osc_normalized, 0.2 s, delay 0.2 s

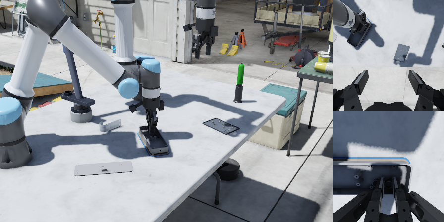R 374 53 44, 1 0 -100, -79 61 0, 20. L 516 219 360, 0 0 -100, 0 100 0, 85. Camera 1243 -1134 758, -51 76 -40, 83 56 2

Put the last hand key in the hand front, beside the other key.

[0.000, 0.000, -0.002, -0.003, 0.005, 0.000, 0.19, 0.000, 0.000, 0.000, 0.000, 0.000, 0.000, -1.00]
